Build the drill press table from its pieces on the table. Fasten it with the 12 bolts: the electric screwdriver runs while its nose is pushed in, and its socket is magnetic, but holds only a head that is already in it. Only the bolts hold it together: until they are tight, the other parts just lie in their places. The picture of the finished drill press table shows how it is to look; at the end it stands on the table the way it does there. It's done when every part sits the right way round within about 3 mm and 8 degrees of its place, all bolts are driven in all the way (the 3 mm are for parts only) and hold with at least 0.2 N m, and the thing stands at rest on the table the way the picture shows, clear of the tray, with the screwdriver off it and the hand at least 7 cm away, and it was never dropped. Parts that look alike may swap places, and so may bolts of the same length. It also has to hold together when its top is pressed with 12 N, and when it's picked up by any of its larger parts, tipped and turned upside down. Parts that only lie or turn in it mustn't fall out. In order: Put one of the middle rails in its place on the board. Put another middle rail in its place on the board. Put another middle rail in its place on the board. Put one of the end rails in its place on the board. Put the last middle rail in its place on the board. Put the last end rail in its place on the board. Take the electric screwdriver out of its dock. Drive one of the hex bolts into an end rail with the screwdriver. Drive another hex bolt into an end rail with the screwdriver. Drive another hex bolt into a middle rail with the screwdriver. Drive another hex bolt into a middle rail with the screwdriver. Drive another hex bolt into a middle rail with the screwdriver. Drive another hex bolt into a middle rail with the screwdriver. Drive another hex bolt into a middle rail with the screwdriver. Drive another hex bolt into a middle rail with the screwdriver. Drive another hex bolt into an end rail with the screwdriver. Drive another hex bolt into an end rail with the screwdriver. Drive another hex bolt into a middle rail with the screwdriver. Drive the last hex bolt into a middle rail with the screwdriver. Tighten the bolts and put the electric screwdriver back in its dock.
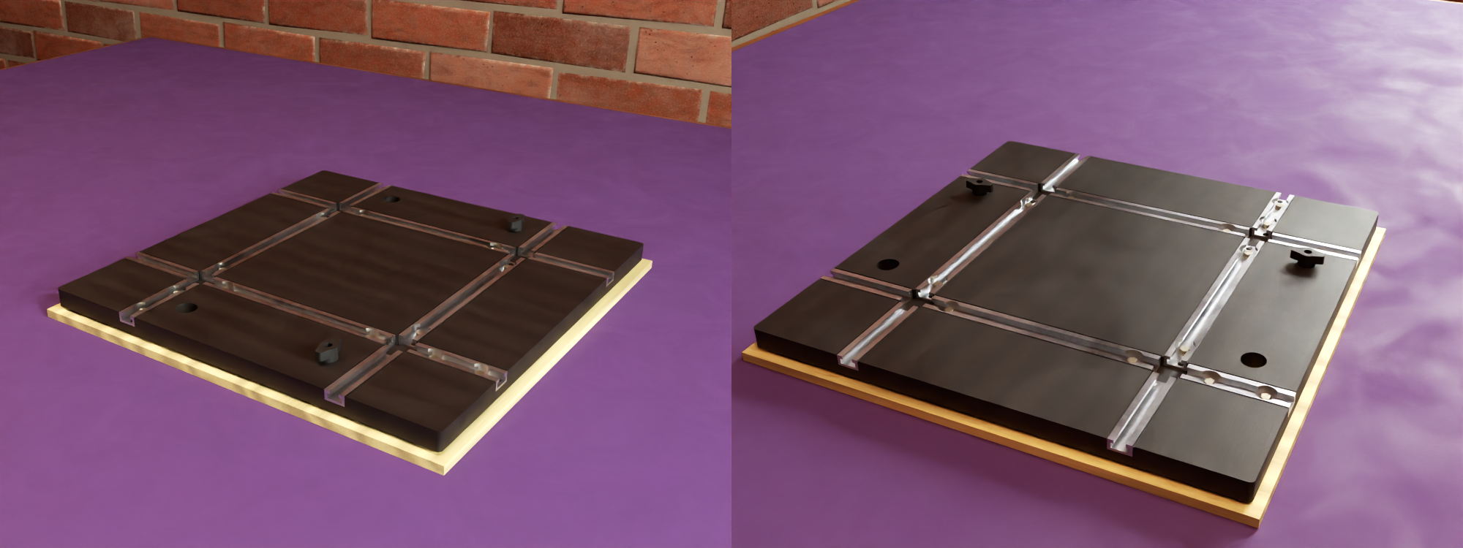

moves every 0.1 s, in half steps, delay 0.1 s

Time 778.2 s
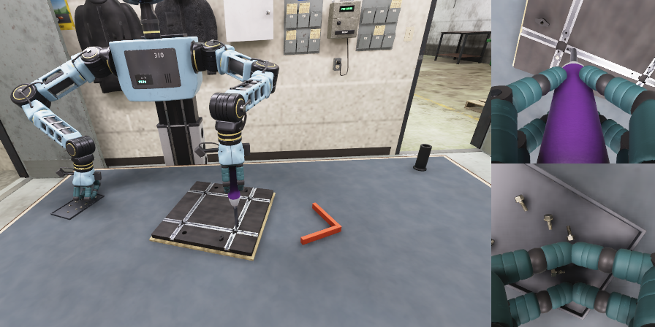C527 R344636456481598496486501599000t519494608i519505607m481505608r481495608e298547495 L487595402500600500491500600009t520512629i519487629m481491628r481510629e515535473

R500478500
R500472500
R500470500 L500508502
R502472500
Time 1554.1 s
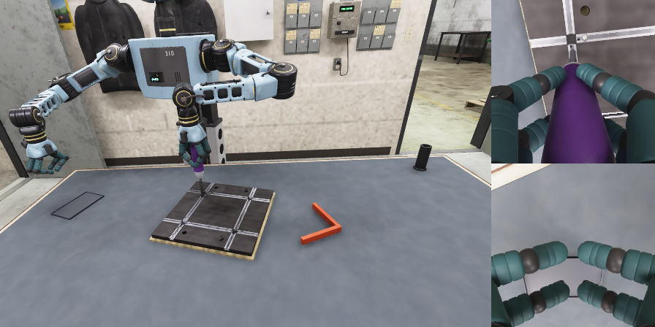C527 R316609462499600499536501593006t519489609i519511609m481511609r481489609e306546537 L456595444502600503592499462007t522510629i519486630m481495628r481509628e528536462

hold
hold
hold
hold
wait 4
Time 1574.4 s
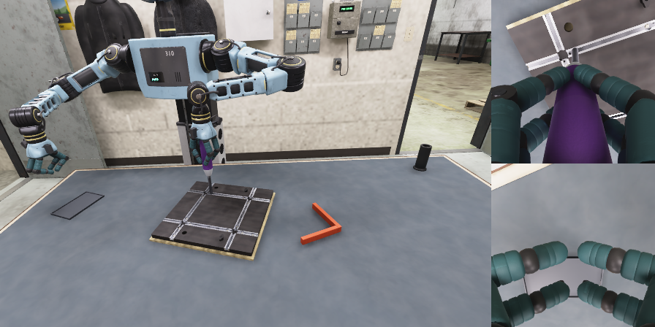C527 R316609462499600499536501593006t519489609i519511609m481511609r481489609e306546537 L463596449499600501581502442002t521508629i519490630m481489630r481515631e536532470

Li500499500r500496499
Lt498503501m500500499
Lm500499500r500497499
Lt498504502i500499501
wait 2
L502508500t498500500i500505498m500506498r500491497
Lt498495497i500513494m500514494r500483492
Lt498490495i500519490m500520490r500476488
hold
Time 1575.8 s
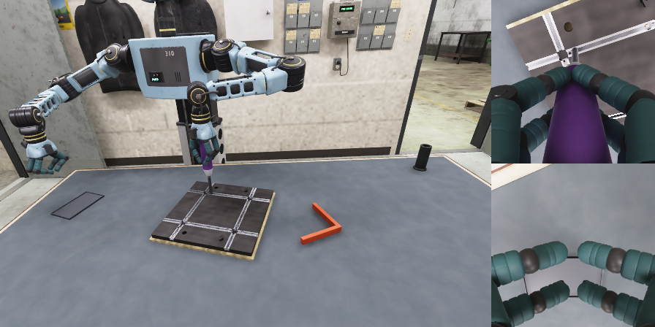C527 R316609462499600499536501593006t519489609i519511609m481511609r481489609e306546537 L463595448499600501581502442000t521507628i519491629m481490629r481514631e536532469

L504468503
L502454500
L500450502
L500456502
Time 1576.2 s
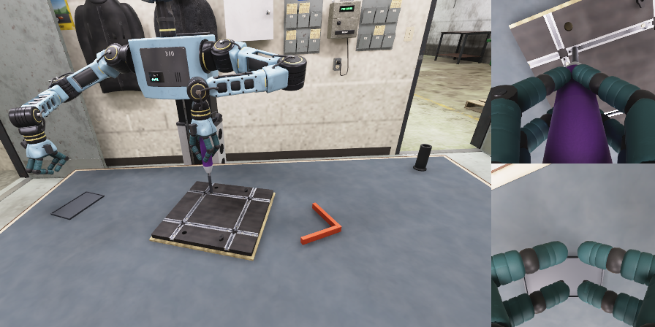C527 R316609462499600500536501593006t519489609i519511609m481511609r481489609e306546537 L463591448498600501581502442000t521507628i519491629m481490630r481514631e537531470

L499470504
L502482502
Le498492498
hold
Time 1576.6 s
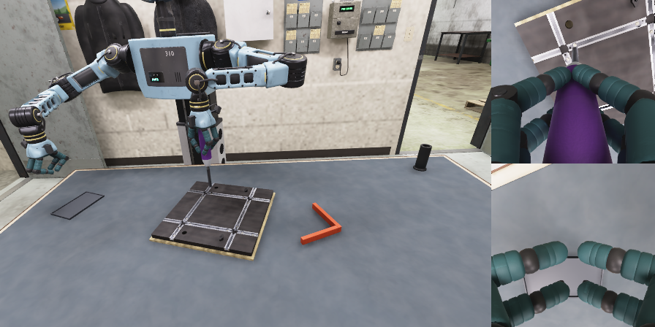C527 R316609462499600499536501593006t519489609i519511609m481511609r481489609e306546537 L463586449499600501581502442000t521507628i519491629m481490630r481514631e537530469

hold
hold
hold
hold
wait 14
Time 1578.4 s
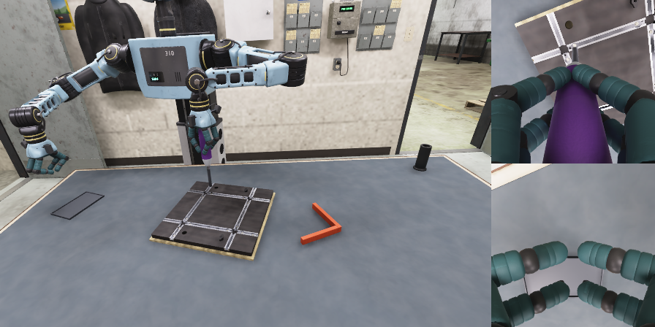C527 R316609462499600499536501593006t519489609i519511609m481511609r481489609e306546537 L463586449499600501581502442000t521507628i519491629m481490630r481514631e537529469

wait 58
L498496500500502500500
L496496491500506500500
L490494478500514500500
L484494460498526500500
L475492442498536500500
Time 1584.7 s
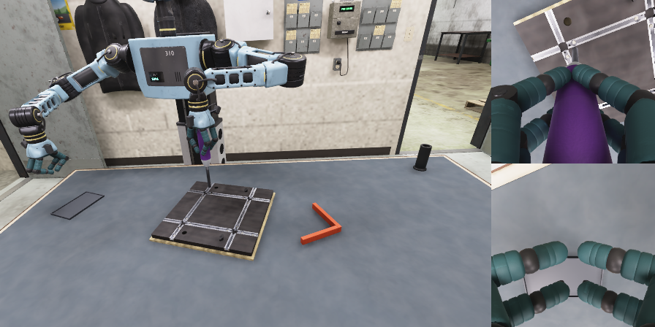C527 R316609462499600499536501593006t519489609i519511609m481511609r481489609e306546537 L462585446499600501578502438000t521507628i519491629m481490630r481514631e536529468

L467490422498548500500
L460488406500556500500
L457490395498562502500
L454492390498566502500
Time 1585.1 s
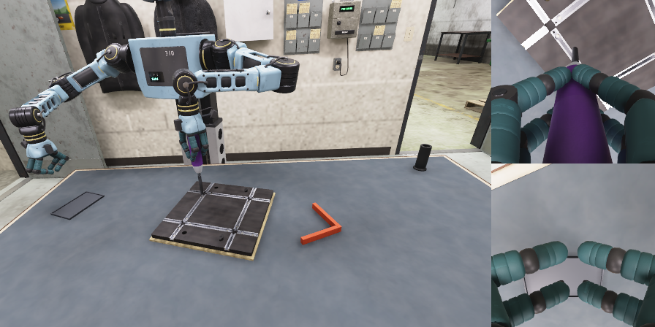C527 R316609462499600499536501593006t519489609i519511609m481511609r481489609e306546537 L457584433499600502558502419000t521507628i519491629m481490629r481514631e529532461

L453496392498566502500
L454500396498564502500e424500451
L460502408498556502500
L467502422496548501500
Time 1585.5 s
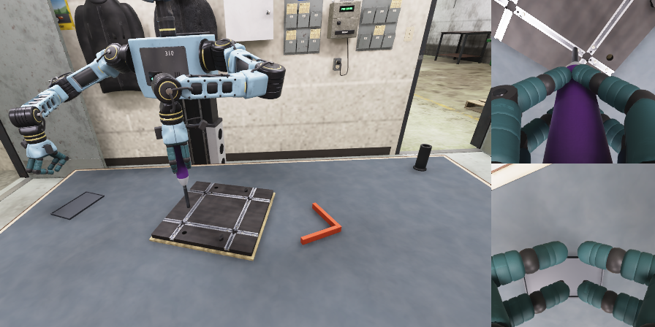C527 R316609462499600499536501593006t519489609i519511609m481511609r481489609e306546537 L449584414499600503525503403000t521507628i519491629m481490629r481514631e517533453

L475502442496536501500
L483502462496524501500
hold
L497496493496506499500
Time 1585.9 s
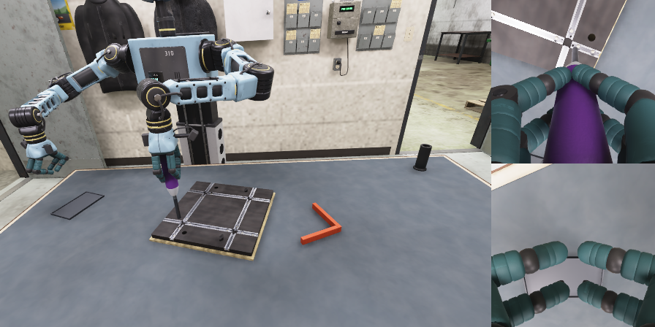C527 R316609462499600499536501593006t519489609i519511609m481511609r481489609e306545537 L445586405499600502505503400000t521507628i519491629m481490629r481514631e508533448

L500496498
hold
hold
hold
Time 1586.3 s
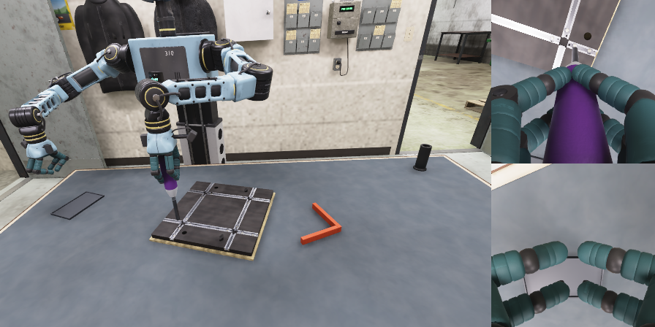C527 R316609462499600499536501593006t519489609i519511609m481511609r481489609e306545537 L445585404499600501504501400000t521507628i519491629m481490629r481514631e507533448

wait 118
L502500502
L500502502500498500500
L500510502
L499516504500496500500
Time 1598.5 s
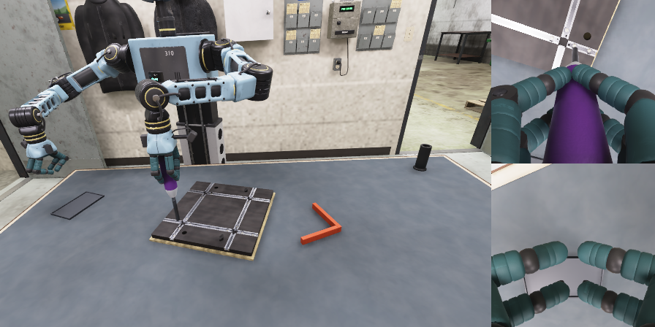C527 R316609462499600499536501593006t519489609i519511609m481511609r481489609e306546537 L445586404499600501504501400000t521507628i519491629m481490629r481514631e507533448

L501522504
L503526505
L504524503
L502518502
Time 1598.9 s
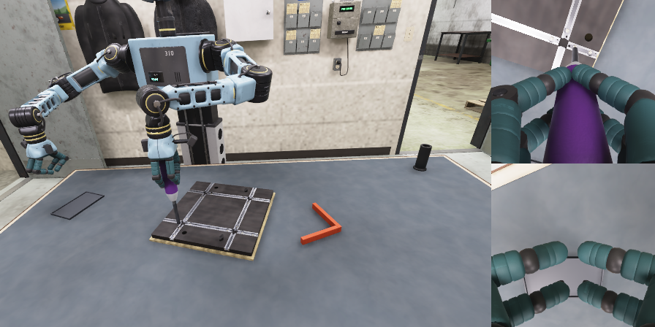C527 R316609462499600499536501593006t519489609i519511609m481511609r481489609e306545537 L444590404500600501506501400000t521507628i519491629m481490629r481514631e507535448

hold
hold
L502500502
L502498502
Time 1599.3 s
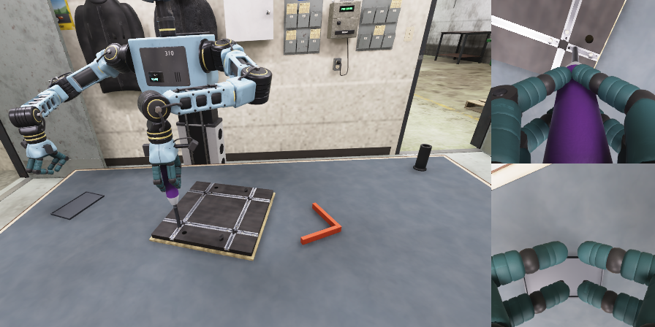C527 R316609462499600499536501593006t519489609i519511609m481511609r481489609e306545537 L444592404499600501506501400000t521507628i519491629m481490629r481514631e507536448

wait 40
L502498502
L500500502
L499502504
L499502504
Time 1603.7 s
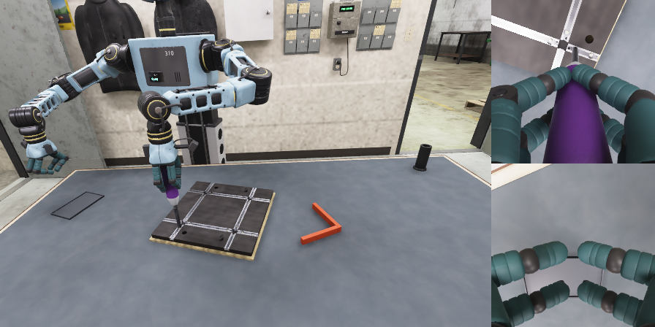C527 R316609462499600499536501593006t519489609i519511609m481511609r481489609e306546537 L444593404499600501506501400000t521507628i519491629m481490629r481514631e507536448

L500504502
hold
L502504502
L502504502
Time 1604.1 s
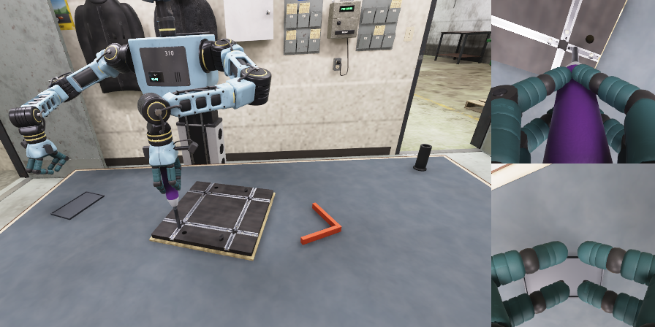C527 R316609462499600499536501593006t519489609i519511609m481511609r481489609e306546537 L444594404500600501506501400000t521507628i519491629m481490629r481514631e506536448

L502506502
L502508502
L502512502
L502510502
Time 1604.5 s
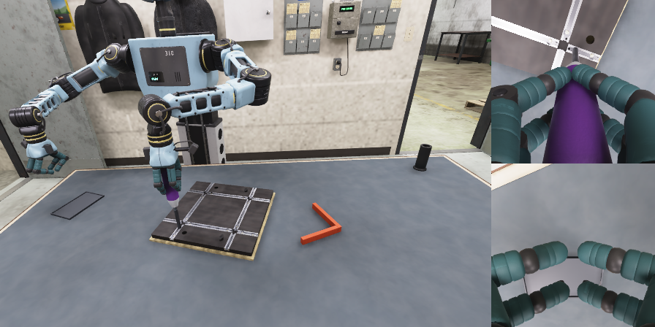C527 R316609462499600499536501593006t519489609i519511609m481511609r481489609e306546537 L444595404500600501506501400000t521507628i519491629m481491629r481514631e506537448

L502510502
hold
hold
hold
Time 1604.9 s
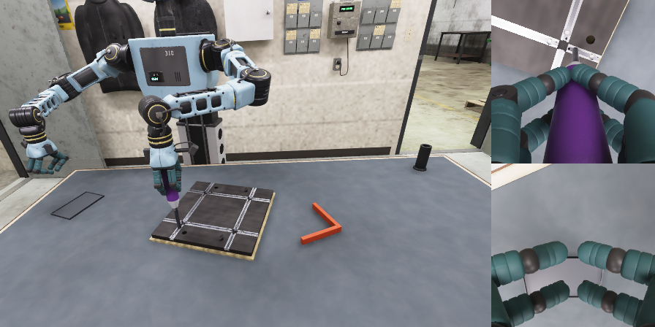C527 R316609462499600499536501593006t519489609i519511609m481511609r481489609e306546537 L444595404499600501506501400000t521506628i519491629m481491629r481514631e506537448

L502504500
L502500500
L502496500
L502494500t497493496
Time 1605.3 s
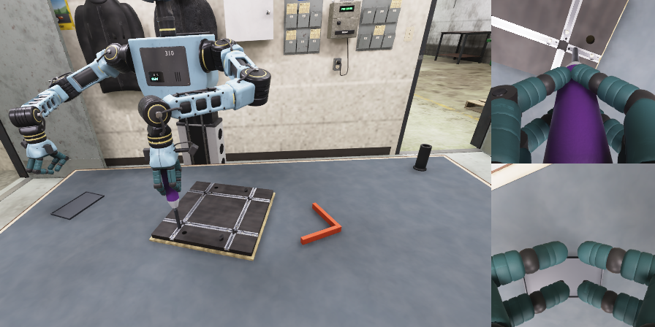C527 R316609462499600499536501593006t519489609i519511609m481511609r481489609e306546537 L444595404500600501506501400000t521506628i519491629m481491629r481514631e506537448

L502494500
hold
L502500502
L504504503
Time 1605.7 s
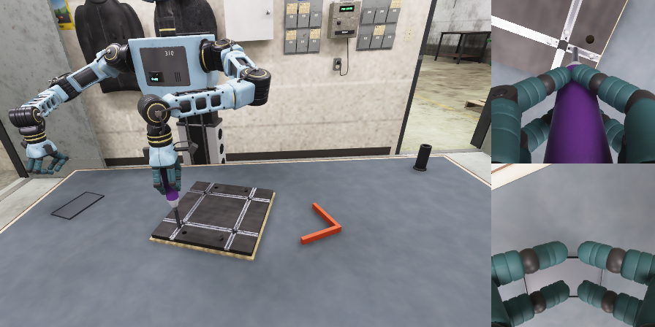C527 R316609462499600499536501593006t519489609i519511609m481511609r481489609e306546537 L444595404500600501506501400000t521506628i519491629m481491629r481514631e506537448

L504508503
L504512503
hold
hold
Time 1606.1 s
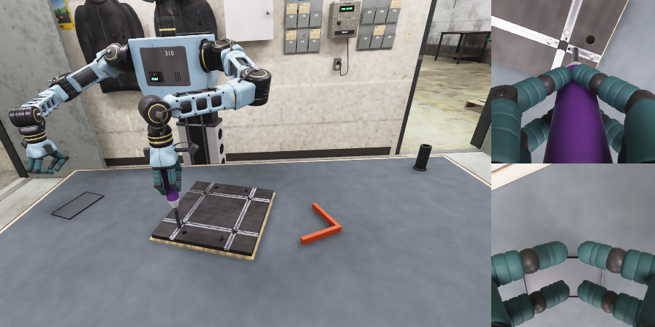C527 R316609462499600499536501593006t519489609i519511609m481511609r481489609e306546537 L444595404499600501506501400000t521506628i519491629m481491629r481515631e506537448

hold
hold
L502506500
hold
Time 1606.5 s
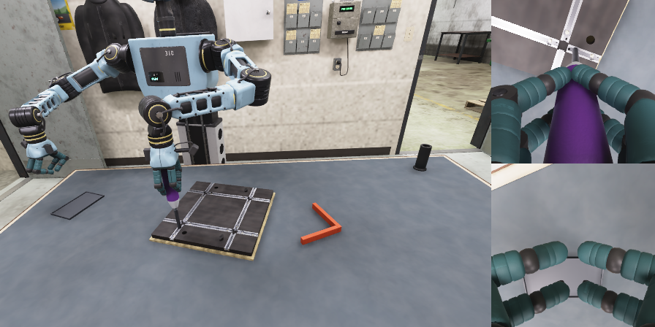C527 R316609462499600499536501593006t519489609i519511609m481511609r481489609e306546537 L444595404499600501506501400000t521506628i519491629m481491629r481514631e506537448

hold
hold
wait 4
Lt497496499i500512495m500512494r500482493
Lt497499500i500508497m500508496r500486495
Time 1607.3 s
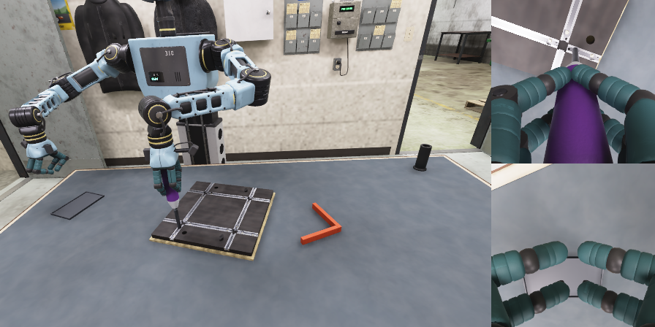C527 R316609462499600499536501593006t519489609i519511609m481511609r481489609e306546537 L444595404499600501506501400000t521506628i519491629m481491629r481514631e506537448

Lt497501500i500505498m500505497r500490496
Lt498502501i500503499m500503499r500492497
Lt498503501i500501499m500502499r500494498
Li500500499m500501500
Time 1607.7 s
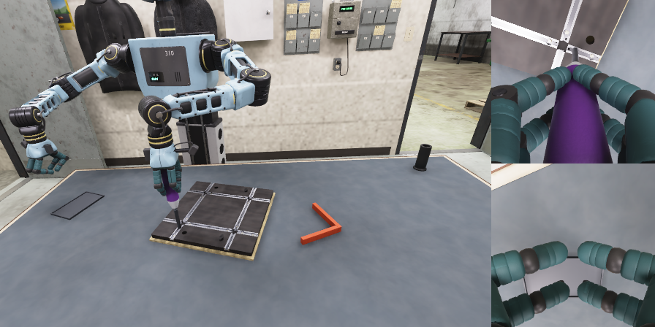C527 R316609462499600499536501593006t519489609i519511609m481511609r481489609e306546537 L444595404499600501506501400001t521508628i519490629m481490629r481515631e506537448

Lt498504502i500499500r500496499
Lm500501500
Li500499501m500499500r500497499
hold
Lt498504501
Li500498500
Lt498503501i500501499m500503499r500494498
Lt498498499i500509496m500510496r500486495
Lt498492496i500517492m500518491r500478490
Lt498491496i500519491m500520490r500476488
Li500518491
L502502500
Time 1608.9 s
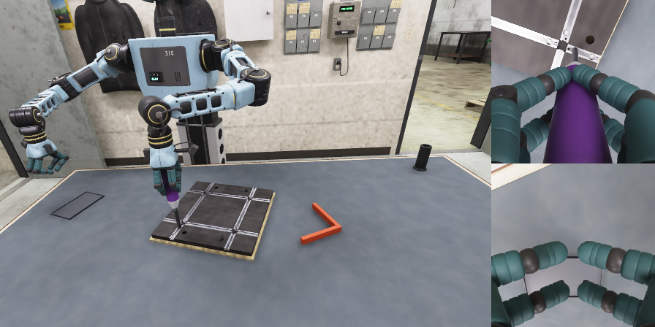C527 R316609462499600499536501593006t519489609i519511609m481511609r481489609e306546537 L444595404499600501506501400000t521506628i519491629m481490629r481514631e506537448

L502496500
L502486500
L502474502
L502460502
